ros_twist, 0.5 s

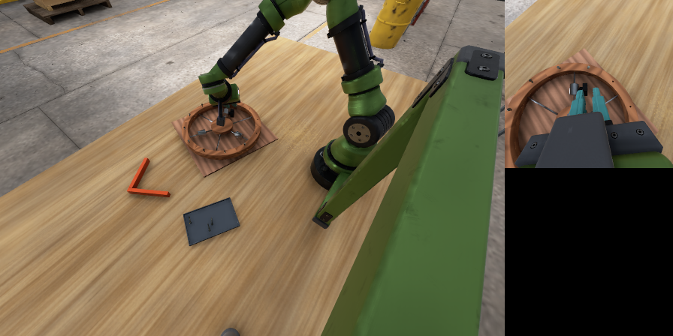R 444 31 97, 31 -56 -77, -75 -64 17, 17. Camera 23 444 534, 34 -44 -83, -79 -61 0

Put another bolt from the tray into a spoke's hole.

twist: {linear: {x: -0.055, y: 0.087, z: 0.011}, angular: {x: -0.21, y: 0.36, z: 0.59}}
gripper: {position: 0.022}
